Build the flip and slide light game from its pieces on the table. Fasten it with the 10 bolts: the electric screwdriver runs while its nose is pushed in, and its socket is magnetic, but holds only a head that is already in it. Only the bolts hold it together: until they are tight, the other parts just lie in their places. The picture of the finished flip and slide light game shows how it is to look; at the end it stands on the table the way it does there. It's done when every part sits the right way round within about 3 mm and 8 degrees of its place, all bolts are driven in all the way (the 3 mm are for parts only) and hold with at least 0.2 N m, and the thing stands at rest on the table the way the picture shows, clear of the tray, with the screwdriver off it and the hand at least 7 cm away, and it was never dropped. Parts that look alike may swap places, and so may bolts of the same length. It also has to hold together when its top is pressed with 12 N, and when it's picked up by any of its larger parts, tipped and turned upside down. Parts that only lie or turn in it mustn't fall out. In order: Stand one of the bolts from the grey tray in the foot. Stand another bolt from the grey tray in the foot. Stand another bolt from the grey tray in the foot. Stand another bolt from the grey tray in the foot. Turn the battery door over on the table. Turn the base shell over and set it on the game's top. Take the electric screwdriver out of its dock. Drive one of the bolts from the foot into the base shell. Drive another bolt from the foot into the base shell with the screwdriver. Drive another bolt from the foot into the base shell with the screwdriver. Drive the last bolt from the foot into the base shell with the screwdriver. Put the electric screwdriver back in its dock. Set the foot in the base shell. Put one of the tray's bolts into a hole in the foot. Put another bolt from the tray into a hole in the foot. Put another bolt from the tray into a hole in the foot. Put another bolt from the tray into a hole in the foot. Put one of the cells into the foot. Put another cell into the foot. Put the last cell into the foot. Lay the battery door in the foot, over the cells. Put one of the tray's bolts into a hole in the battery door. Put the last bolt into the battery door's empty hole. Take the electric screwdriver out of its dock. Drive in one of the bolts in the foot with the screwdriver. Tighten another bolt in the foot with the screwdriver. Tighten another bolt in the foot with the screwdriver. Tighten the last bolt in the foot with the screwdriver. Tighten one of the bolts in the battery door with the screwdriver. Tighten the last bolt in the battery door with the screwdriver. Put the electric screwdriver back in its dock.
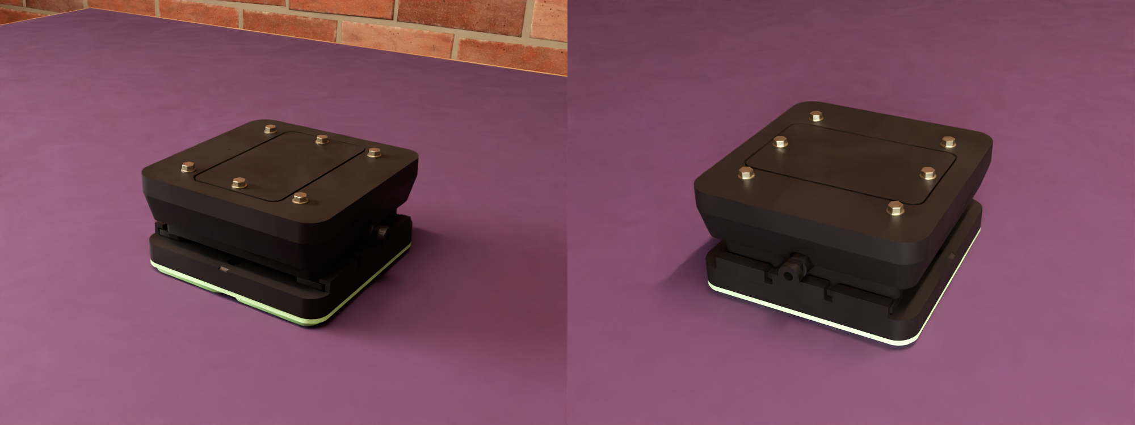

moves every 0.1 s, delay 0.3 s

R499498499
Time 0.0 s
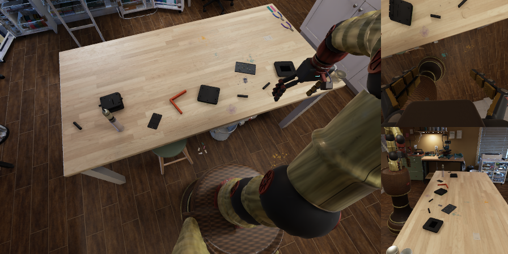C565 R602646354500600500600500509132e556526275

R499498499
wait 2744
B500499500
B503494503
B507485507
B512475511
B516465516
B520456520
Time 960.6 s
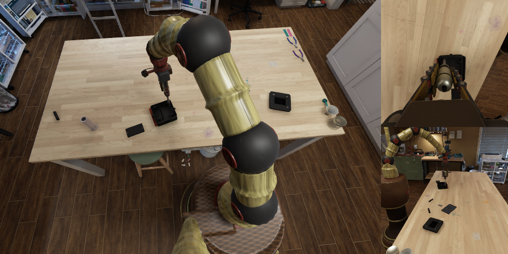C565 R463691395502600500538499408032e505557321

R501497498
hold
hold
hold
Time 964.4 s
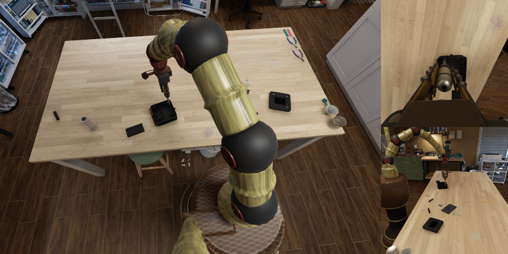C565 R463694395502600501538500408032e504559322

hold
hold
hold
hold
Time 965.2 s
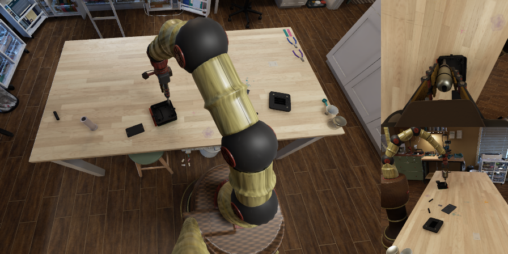C565 R463694395502600501538500408032e504559323

hold
hold
hold
hold
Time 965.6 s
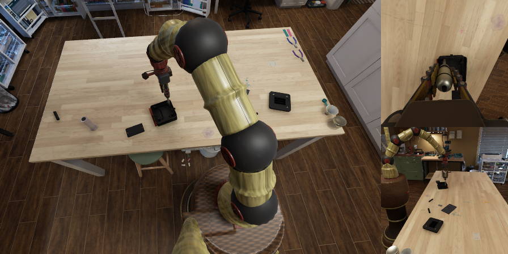C565 R463695395502600501538500408032e503559323

hold
hold
hold
hold
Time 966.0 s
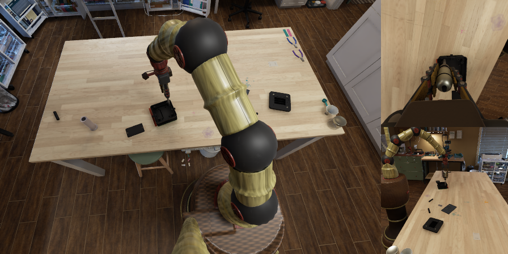C565 R463695395502600501539500408032e504560323

hold
hold
hold
hold
hold
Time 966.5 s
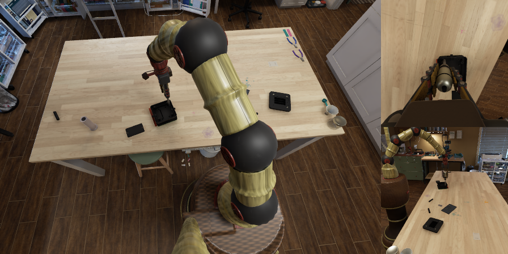C565 R463695395502600501538500408032e503559323

hold
hold
hold
hold
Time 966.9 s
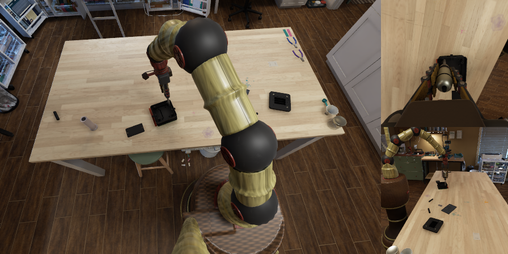C565 R463695395502600501538500408032e503559323

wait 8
R502505497
R502502498
R502498498500500501500
R502494497
R503494492505500502500
R505497486509500504500
R509497480514500506500
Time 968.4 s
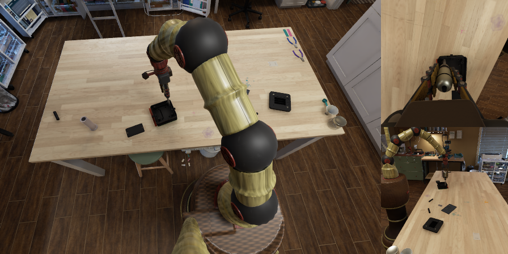C565 R463694395502600500538500408032e504559322

R511500476517500508500
R511502477517500508500
R510504481513500506500
R509505487510500505500
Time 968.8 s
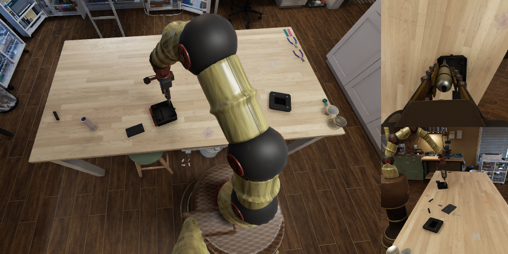C565 R466694389496598517538517409032e509550310

R507505488509500504500
R506503487508500504500
R505500488507500503500
R504497490
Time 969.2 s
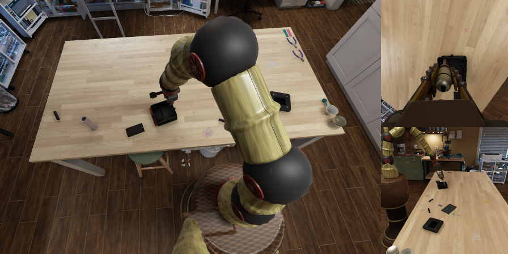C565 R469696382486592537535540415032e514549300

R504493492502500500500
R502491495501500500500
R502495497
hold
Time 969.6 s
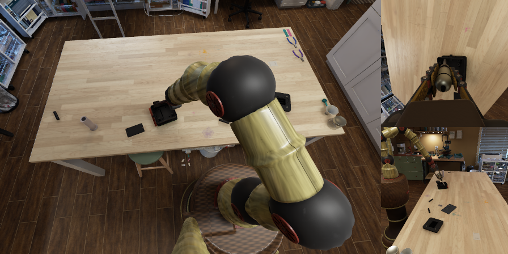C565 R470696378483588545534548419032e519554290

hold
hold
hold
hold
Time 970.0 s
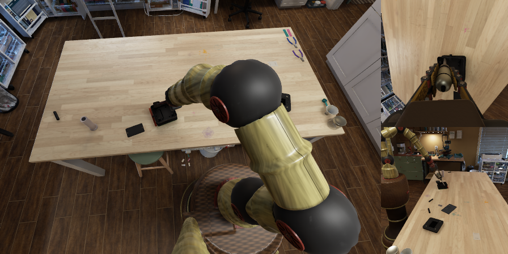C565 R471695377483588545534548419032e520554289

hold
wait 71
Re501505499
Re503509495
Re504511493
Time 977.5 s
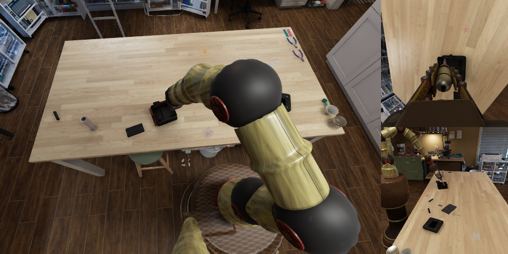C565 R471695377483588545534548419032e520554289

Re504511493
R501495499e504509494
R501491499
R504484501
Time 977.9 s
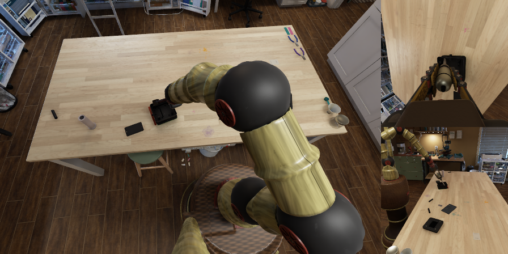C565 R471689377483588545534548419032e522551285

R513479503499500500500
R526481506498500499500e504476511
R540485510497499499500
R550490513496499498500
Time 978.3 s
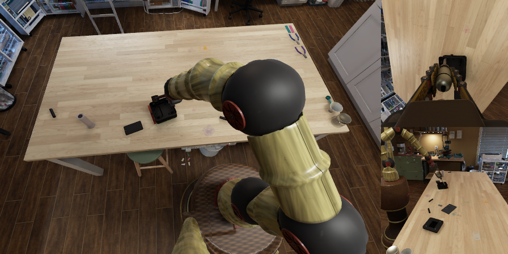C565 R473682378483588544534547419032e525546284

R556496512496499498500
R556494513496499498500e517495511
R556493513496499497500
R556495513496499497500
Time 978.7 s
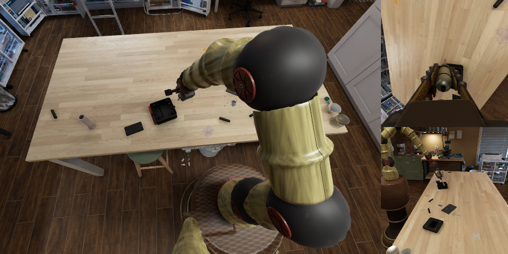C565 R491681382484591539536542417032e529540289

R556497513496499497500
R556496513496499497500
R555495512497499497500
R554495511496499497500
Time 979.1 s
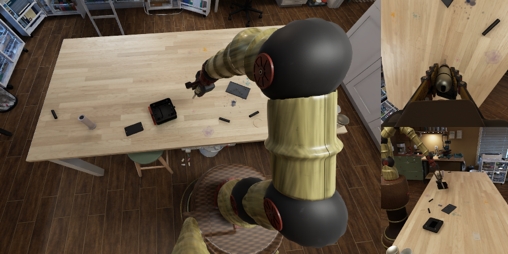C565 R513680388485593533538536415032e536541292

R554496511496499497500
R555498513496499497500
R556499513496499497500
R556499513496499497500
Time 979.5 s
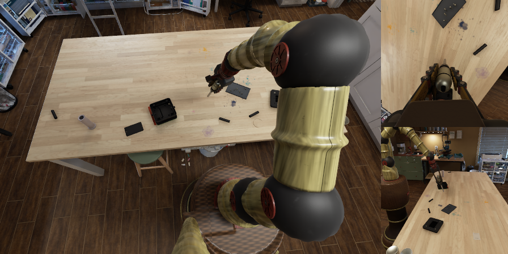C565 R534679393487595527541530414032e544542297

R555498512496499497500
R554497512497499497500
R555496513497499497500
R555496513496499497500
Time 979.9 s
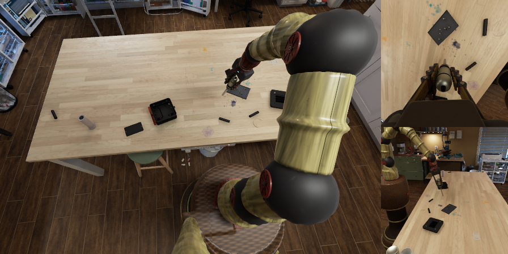C565 R554680398489597522543524413032e550544302

R554496514496499496500
R553496513496499496500
R552497512496499497500
R552497512497499497500
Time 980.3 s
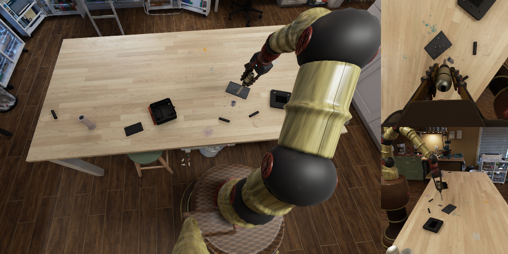C565 R579679404492599515545517412032e561549311

R553498513497499497500
R553498514496499496500
R553499514496499497500
R554501514497499496500
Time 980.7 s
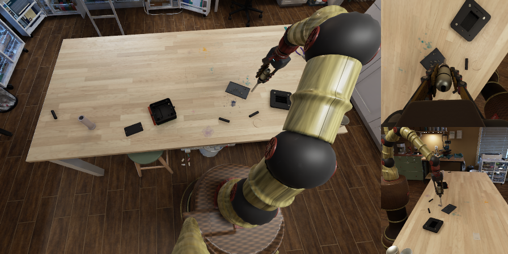C565 R600679409495599510547511412032e570556318

R554502514497499497500
R551504513497499497500
R544510511497499497500
R532514508498500497500
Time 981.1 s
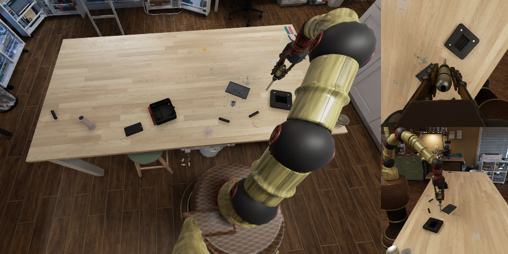C565 R620680414498600504548504412032e578563324

R516511503
R503504500
R498500498
R498500497
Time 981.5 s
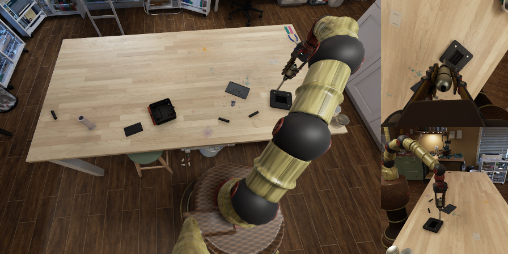C565 R636686418500600499549499413032e587577332

R499501498
hold
hold
R499497499
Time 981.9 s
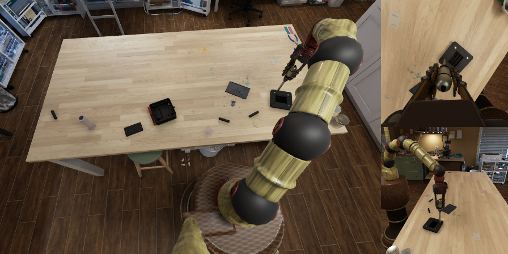C565 R637687418501600500549499413032e589578333

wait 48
R498498498
R496499498
R494499497
R494499497
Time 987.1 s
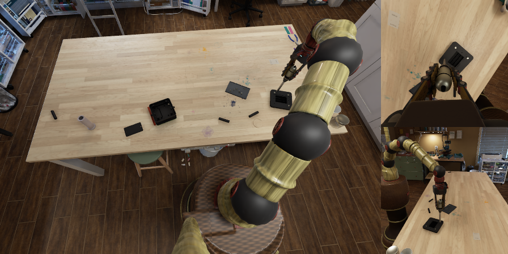C565 R637688418501600500549499413032e588578333

R494499498
R494499498
R495499499
R497500498
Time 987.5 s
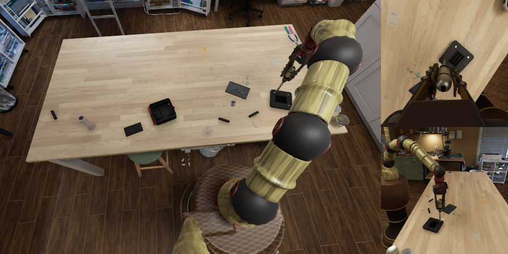C565 R635689418501600500549499413032e588577332

hold
R499499498
R499498499
R499499499
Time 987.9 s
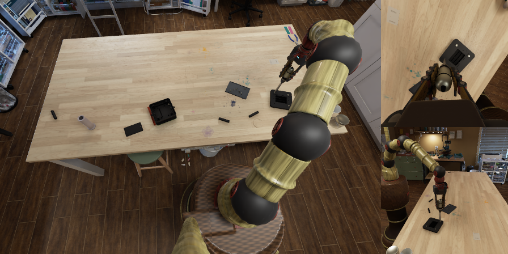C565 R634689418501600500549499413032e587577332

hold
R499498499
R499499499
R499499498
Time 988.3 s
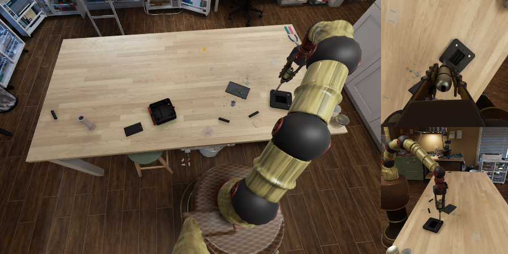C565 R634690418501600500549499413032e587578332

R499497498
hold
hold
hold
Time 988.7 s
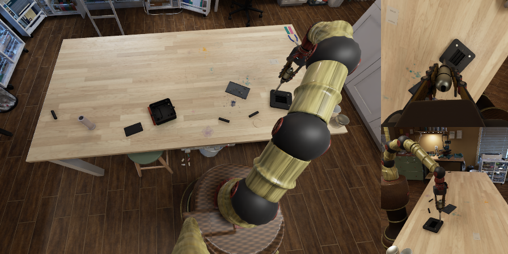C565 R634690418501600500549499413032e587578333

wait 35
R499497499499499500500
R498498499499496500500
R498499498500491500500
R498499498500483500500
R499499498500474500500
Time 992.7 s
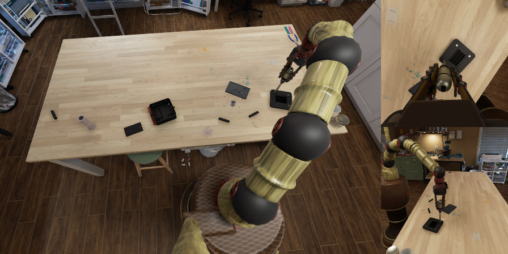C565 R634690418501600500549499413032e587578333

R499499498499466500500
R499499498500461500500
R499499497499459500500
R499499497499459500500
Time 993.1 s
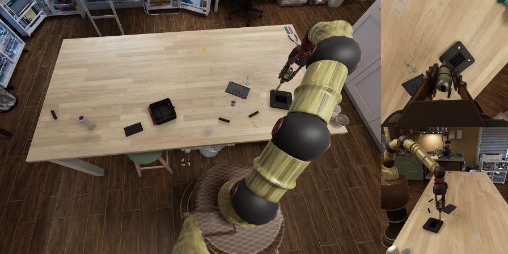C565 R634690418501600500572499431032e587578333

R499499497499461500500
R499499497500466500500
R499499497499476500500
R499499498499485500500
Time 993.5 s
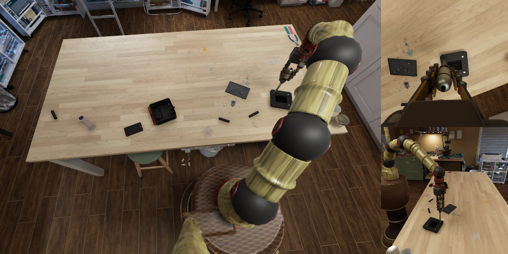C565 R634691417501600501598499481032e587577332

R499498500
R499497499500498500500
hold
hold
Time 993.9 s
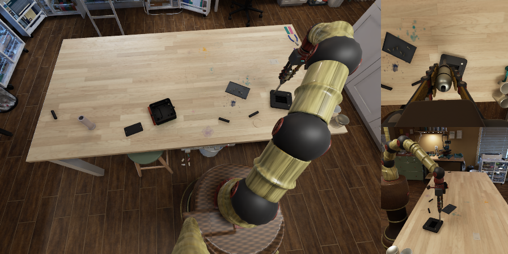C565 R634691417500600500599500512032e588578333

hold
hold
hold
hold
